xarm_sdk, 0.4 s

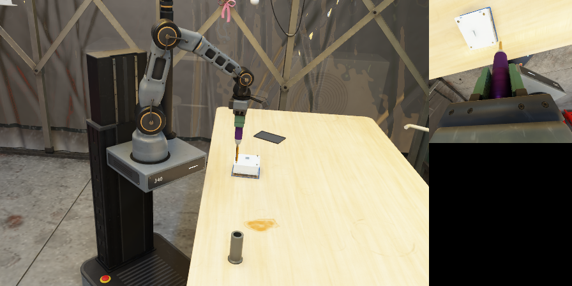R 238 313 1020, 0 1 -100, 61 -79 0, 32. Base. Camera 1265 -820 1613, -65 63 -41, 68 73 5
arm.set_servo_cartesian([237.9, 313.1, 1020.1, -179.9, -0.4, 37.9])
arm.set_gripper_position(288)
base.move(0.0, 0.0, 0.0)

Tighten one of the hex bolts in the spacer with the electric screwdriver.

arm.set_servo_cartesian([215.0, 337.2, 1017.8, -179.2, -0.2, 43.4])
arm.set_gripper_position(6)
